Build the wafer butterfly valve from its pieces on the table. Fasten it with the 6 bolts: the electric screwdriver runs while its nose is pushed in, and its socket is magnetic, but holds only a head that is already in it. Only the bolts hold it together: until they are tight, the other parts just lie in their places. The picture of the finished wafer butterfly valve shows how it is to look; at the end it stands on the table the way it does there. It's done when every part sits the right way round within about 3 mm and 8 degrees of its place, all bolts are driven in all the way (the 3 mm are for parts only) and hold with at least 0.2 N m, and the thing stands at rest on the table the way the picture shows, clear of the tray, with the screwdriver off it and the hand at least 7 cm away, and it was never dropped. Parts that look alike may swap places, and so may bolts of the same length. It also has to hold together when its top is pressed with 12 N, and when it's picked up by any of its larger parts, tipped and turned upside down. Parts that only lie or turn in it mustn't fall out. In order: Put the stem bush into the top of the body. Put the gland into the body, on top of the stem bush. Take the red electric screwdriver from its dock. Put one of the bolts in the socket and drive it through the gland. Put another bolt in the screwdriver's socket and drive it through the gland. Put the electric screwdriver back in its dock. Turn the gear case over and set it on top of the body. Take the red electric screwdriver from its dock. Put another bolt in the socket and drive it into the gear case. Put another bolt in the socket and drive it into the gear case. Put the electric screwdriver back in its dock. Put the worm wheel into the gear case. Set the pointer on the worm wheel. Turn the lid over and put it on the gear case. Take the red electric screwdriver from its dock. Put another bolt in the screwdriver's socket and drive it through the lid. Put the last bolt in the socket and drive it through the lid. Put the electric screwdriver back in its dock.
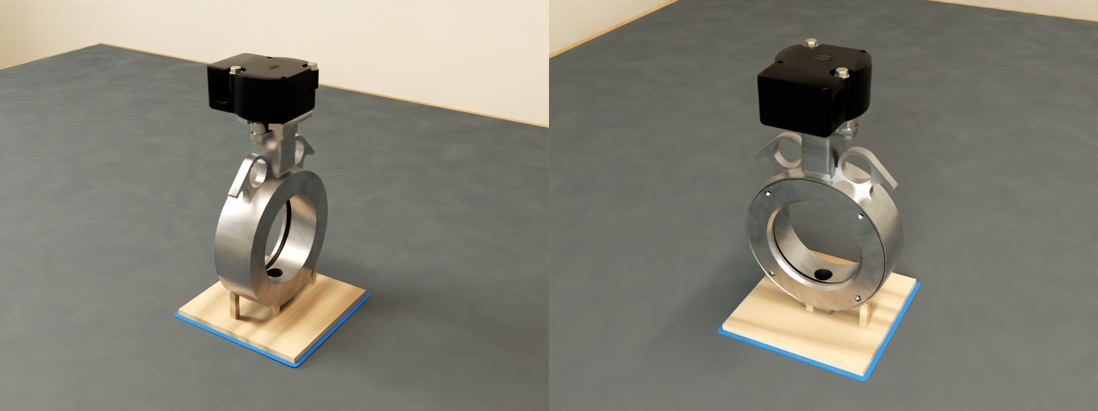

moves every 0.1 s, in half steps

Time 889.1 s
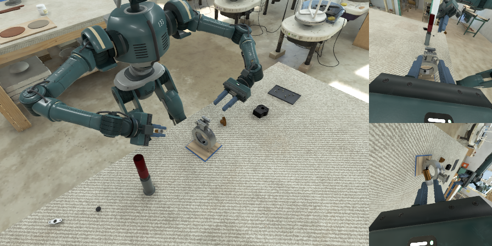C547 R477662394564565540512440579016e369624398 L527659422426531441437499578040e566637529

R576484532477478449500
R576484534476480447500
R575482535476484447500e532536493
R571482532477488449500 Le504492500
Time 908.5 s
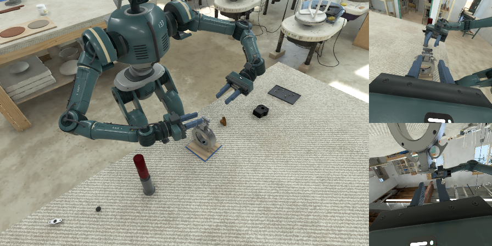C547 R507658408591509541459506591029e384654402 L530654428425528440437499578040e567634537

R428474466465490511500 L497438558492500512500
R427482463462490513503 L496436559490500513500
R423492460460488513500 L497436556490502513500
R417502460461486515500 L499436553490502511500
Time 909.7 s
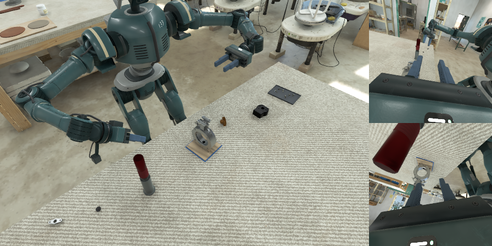C547 R450658381560572534421546541044e359628405 L529630449422509438438498578040e566630558

R413510456467476524500e485478506
R419516460469478523504 Le501492502
R427530464471478524500
R436550469472476526503
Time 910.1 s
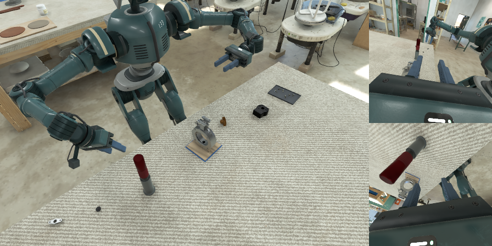C547 R432662371541588523409538516054e356624406 L529630449422509438438499578040e566629558

R444568472473476527500
R451578474474476529500
R456582474474476529500
R458580475475476528503
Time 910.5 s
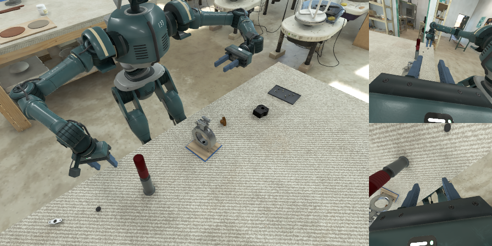C547 R420679365517598510402518492057e355625407 L529630449422509438438498578040e566629558

R464564479480480524500
R475542487486486517500
R487524495492492508500
R497508497497498503500
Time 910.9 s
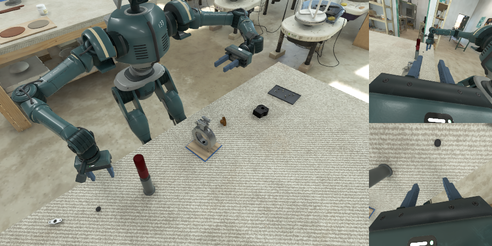C547 R414690362504600500402504479060e355627407 L529630449422509438438498578040e566629558

hold
hold
R501500502
hold
B500497500
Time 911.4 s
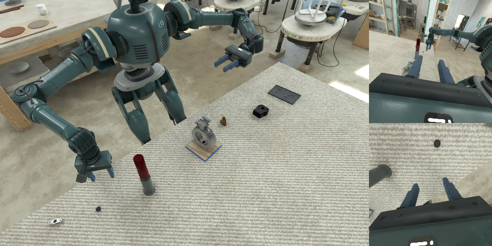C547 R414690362503600500402503479060e355627407 L529630449422509438438498578040e566629558

B500493500
B500488500
B500482500
B500478500
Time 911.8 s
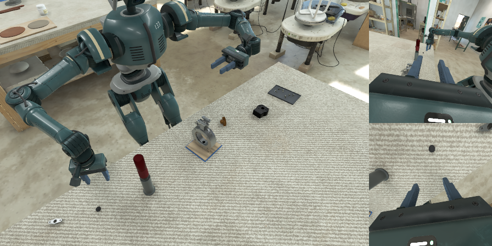C547 R409690358503600500402503480060e351627404 L524630445422509438438498578040e562629554

B500474500
B500471501
B500468501
B500466500
